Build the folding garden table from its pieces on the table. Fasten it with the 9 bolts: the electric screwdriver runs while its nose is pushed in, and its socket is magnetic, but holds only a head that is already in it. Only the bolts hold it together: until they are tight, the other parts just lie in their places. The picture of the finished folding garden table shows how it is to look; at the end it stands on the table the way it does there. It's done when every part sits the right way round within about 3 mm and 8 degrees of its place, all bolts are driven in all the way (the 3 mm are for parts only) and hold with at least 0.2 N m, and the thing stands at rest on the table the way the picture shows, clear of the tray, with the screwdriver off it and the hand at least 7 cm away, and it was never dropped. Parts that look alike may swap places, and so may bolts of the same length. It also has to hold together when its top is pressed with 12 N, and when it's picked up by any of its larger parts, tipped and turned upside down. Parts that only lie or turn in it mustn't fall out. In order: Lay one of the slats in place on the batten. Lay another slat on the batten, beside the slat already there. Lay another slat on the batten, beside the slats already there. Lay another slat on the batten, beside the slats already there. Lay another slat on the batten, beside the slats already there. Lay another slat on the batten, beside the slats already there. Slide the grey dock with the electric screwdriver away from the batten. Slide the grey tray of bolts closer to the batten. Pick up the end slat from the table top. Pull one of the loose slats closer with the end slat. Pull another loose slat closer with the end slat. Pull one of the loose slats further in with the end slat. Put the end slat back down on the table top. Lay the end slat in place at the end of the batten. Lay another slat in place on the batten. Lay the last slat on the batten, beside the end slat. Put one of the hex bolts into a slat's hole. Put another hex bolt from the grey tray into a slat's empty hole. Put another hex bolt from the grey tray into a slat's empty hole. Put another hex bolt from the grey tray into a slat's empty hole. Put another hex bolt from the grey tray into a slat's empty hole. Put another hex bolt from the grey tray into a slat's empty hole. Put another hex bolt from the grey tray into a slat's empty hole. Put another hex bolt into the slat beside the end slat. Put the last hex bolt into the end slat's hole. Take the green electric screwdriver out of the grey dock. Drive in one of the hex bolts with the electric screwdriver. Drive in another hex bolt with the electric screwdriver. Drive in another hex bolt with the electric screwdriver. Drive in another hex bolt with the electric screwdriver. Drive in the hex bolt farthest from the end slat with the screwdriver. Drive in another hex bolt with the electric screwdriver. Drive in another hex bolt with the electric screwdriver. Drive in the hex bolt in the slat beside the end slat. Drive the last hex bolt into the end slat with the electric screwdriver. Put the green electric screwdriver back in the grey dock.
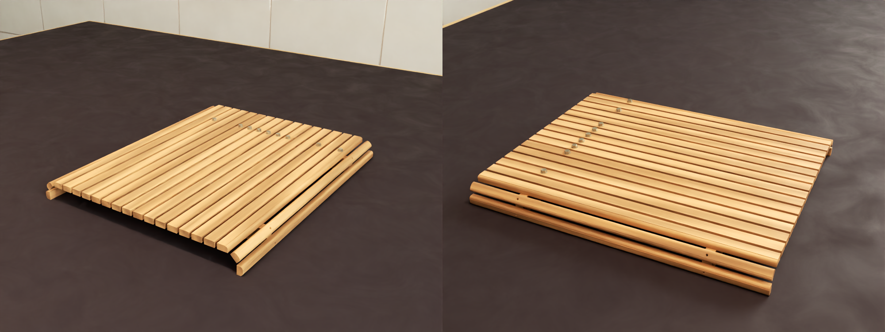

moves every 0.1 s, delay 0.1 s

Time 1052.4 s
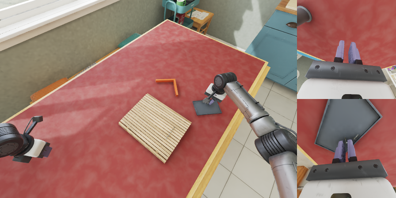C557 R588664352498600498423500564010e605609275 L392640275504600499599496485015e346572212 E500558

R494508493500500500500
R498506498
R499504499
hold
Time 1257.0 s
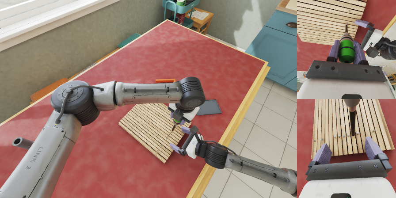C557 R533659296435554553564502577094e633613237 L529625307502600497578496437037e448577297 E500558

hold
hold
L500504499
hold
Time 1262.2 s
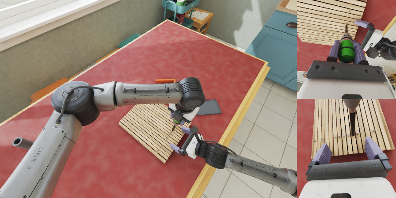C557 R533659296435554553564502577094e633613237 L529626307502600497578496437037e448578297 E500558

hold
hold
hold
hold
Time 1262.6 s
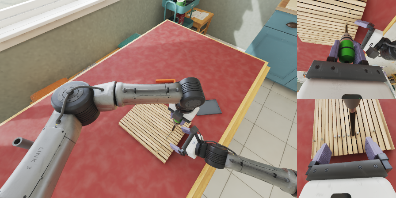C557 R533659296435554553564502577094e633613237 L529626307502600497578496437037e448578297 E500558

hold
hold
hold
hold
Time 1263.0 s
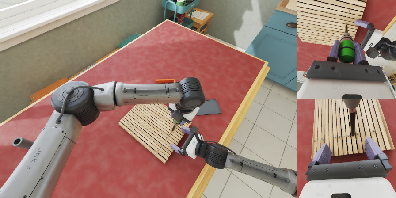C557 R533659296435554553564502577094e633613237 L529626307502600497578496437037e448578297 E500558

hold
hold
hold
hold
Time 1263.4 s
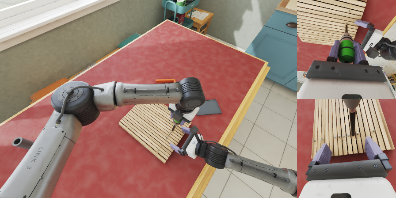C557 R533659296435554553564502577094e633613237 L529626307502600497578496437037e448578297 E500558

hold
hold
L499501499
L499496499
L500491500
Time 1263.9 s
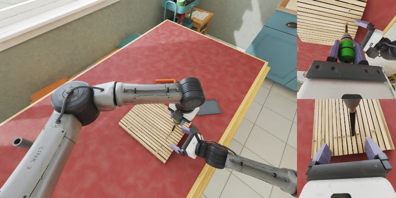C557 R533659296435554553564502577094e633613237 L529625307503600497578496437037e448577297 E500558

L500487502
L502483507
L504486512
L504491510
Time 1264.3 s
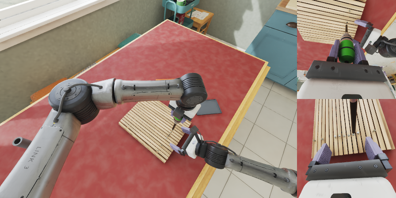C557 R533659296435554553564502577094e633613237 L529621308502600497578496437037e448575297 E500558

hold
L500499500
hold
hold
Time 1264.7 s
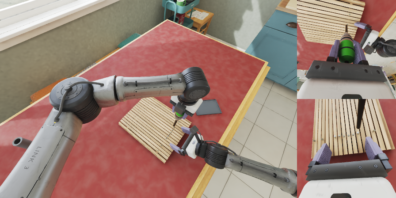C557 R533659296435554553564502577094e633613237 L530619311502600497578496437037e450574297 E500558

hold
hold
hold
hold
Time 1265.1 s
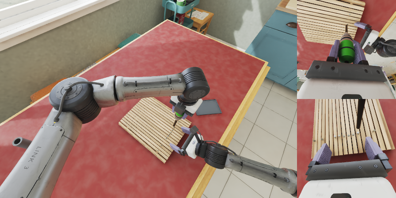C557 R533659296435554553564502577094e633613237 L530619311502600497578496437037e449574297 E500558

hold
hold
hold
hold
hold
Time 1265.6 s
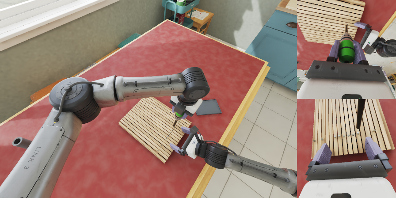C557 R533659296435554553564502577094e633613237 L530619311502600497578496437037e449574297 E500558

hold
hold
hold
hold
hold
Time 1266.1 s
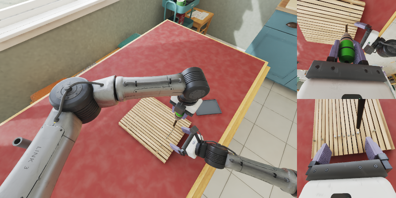C557 R533659296435554553564502577094e633613237 L530619311502600497578496437037e449574297 E500558

hold
hold
L500501499
L502505498
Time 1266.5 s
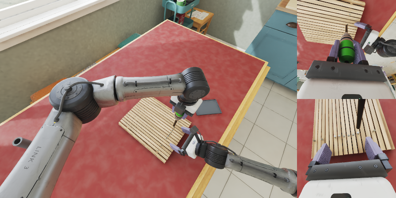C557 R533659296435554553564502577094e633613237 L530619311502600497578496437037e449574297 E500558

L502508498
L502507498
hold
L500500500
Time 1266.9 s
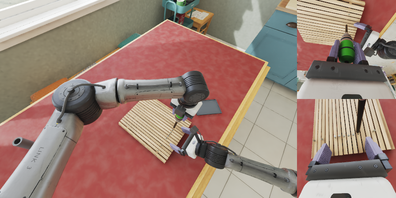C557 R533659296435554553564502577094e633613237 L530622310502600497578496437037e450576297 E500558

hold
hold
hold
hold
hold
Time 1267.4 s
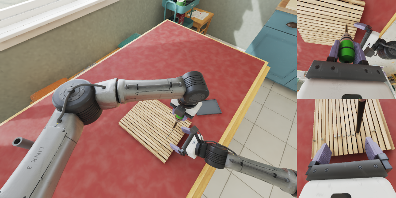C557 R533659296435554553564502577094e633613237 L530622310502600497578496437037e450576297 E500558

hold
hold
hold
hold
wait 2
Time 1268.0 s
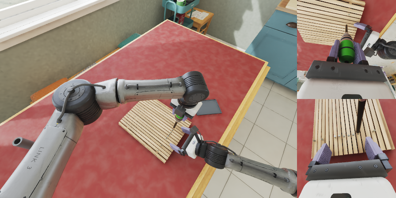C557 R533659296435554553564502577094e633613237 L530622310502600497578496437037e450576297 E500558

hold
hold
hold
hold
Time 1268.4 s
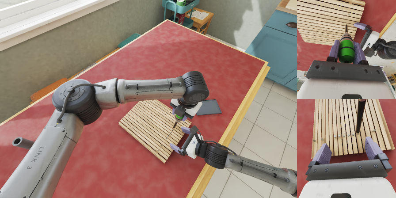C557 R533659296435554553564502577094e633613237 L530622310502600497578496437037e450576297 E500558

L500500500
hold
L500501500
L500502500
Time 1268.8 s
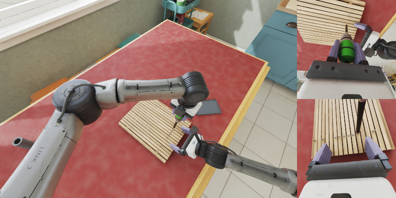C557 R533659296435554553564502577094e633613237 L530622310502600497578496437037e450576297 E500558

L500502500
L500502500
L500502500
hold
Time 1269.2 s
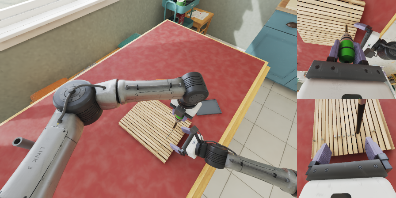C557 R533659296435554553564502577094e633613237 L530623310502600497578496437037e450576297 E500558

L501500499
hold
L502499499
hold
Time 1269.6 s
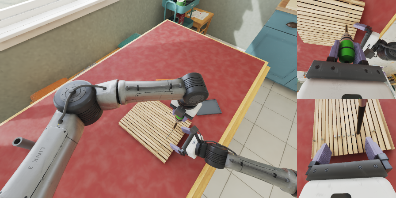C557 R533659296435554553564502577094e633613237 L531623310503600497578496437037e450577297 E500558

hold
hold
hold
L499500500
hold
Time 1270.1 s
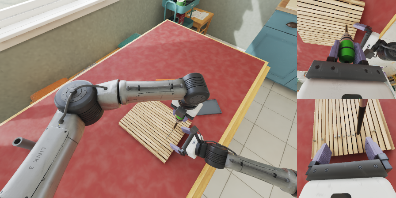C557 R533659296435554553564502577094e633613237 L531623310502600497578497437037e451577297 E500558

hold
hold
hold
hold
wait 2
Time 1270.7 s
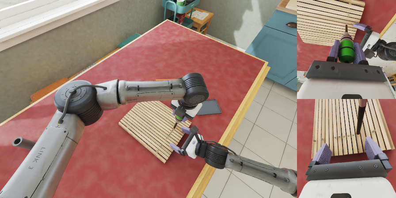C557 R533659296435554553564502577094e633613237 L531623310503600497578496437037e450577297 E500558

hold
hold
hold
hold
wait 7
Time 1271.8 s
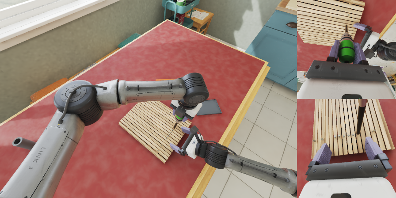C557 R533659296435554553564502577094e633613237 L531623310503600497578496437037e450577297 E500558

hold
hold
L500501500
L500502500
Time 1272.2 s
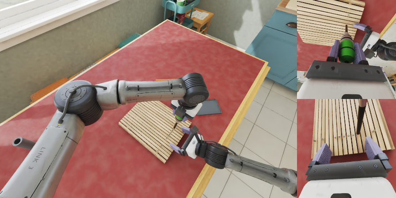C557 R533659296435554553564502577094e633613237 L531623310503600497578496437037e450577297 E500558

L500503500
L500504499
L500504499
L500504500
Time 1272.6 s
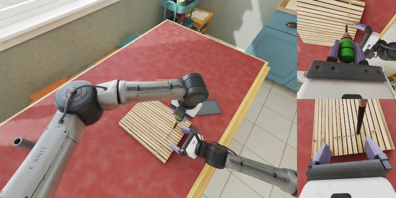C557 R533659296435554553564502577094e633613237 L531624310502600497578496437037e451577296 E500558

L500504500
hold
hold
hold
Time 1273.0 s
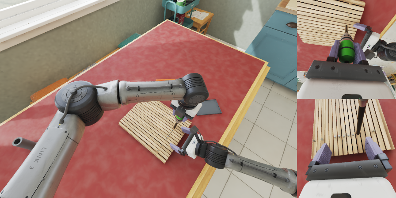C557 R533659296435554553564502577094e633613237 L531624310502600497578496437037e451577296 E500558

hold
hold
hold
hold
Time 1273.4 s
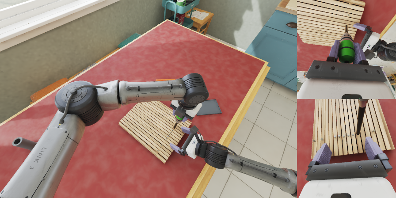C557 R533659296435554553564502577094e633613237 L531624310502600497578496437037e451577296 E500558

hold
hold
hold
hold
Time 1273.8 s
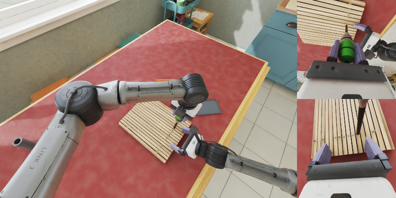C557 R533659296435554553564502577094e633613237 L531624310502600497578496437037e451577296 E500558

L499504499
L499503499
hold
hold
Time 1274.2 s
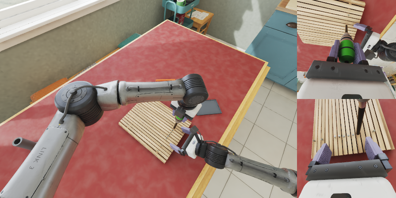C557 R533659296435554553564502577094e633613237 L531624310503600497578496437037e450577296 E500558

hold
hold
hold
hold
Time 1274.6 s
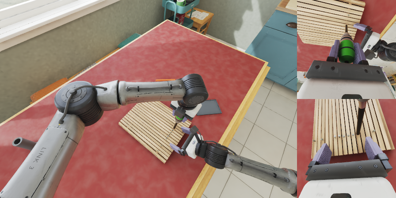C557 R533659296435554553564502577094e633613237 L531624310503600497578496437036e450577296 E500558

hold
hold
hold
hold
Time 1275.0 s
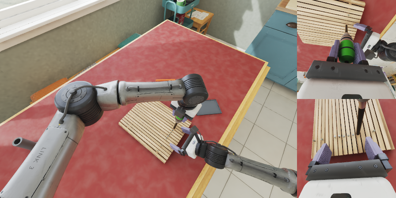C557 R533659296435554553564502577094e633613237 L531624310503600497578496437037e450577296 E500558

L500503500
hold
L500504500
L500505499
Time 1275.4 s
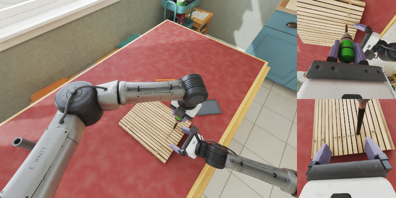C557 R533659296435554553564502577094e633613237 L531625310502600497578496437037e451578296 E500558

hold
hold
hold
L499504500
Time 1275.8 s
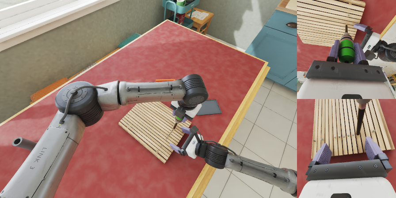C557 R533659296435554553564502577094e633613237 L531625310502600497578496437037e451578296 E500558

hold
hold
L500504499
hold
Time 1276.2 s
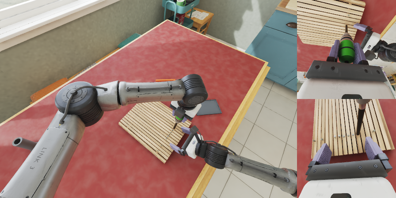C557 R533659296435554553564502577094e633613237 L531625310503600497578496437037e450578296 E500558

hold
hold
hold
hold
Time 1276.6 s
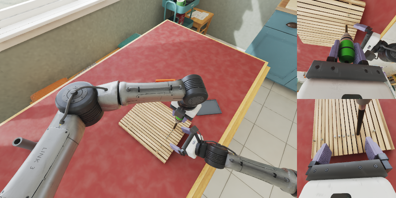C557 R533659296435554553564502577094e633613237 L531625310502600497578496437037e451578296 E500558

hold
L500504500
hold
L500504499
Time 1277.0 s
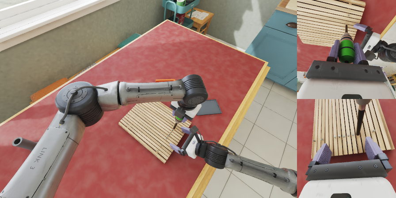C557 R533659296435554553564502577094e633613237 L531625310502600497578496437037e451578296 E500558

L500504499
hold
hold
hold
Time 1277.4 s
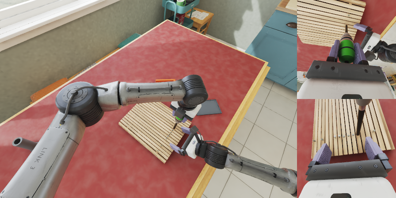C557 R533659296435554553564502577094e633613237 L531626310502600497578496438037e451578296 E500558

hold
hold
L500505499
hold
hold
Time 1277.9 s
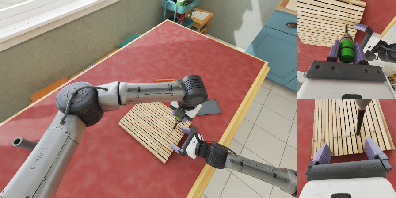C557 R533659296435554553564502577094e633613237 L531626310502600497578496437037e451578296 E500558

hold
hold
L499504500
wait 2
L500504499
